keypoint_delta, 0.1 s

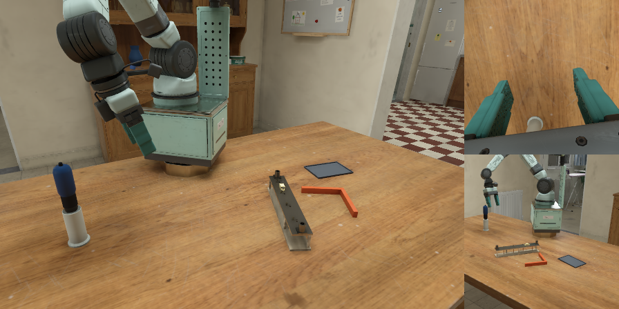R -194 229 587, 27 95 18, 56 0 -83, 71. Camera 472, 1 40 92, 100 -2 0

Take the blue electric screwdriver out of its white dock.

R461490495473509482474509482
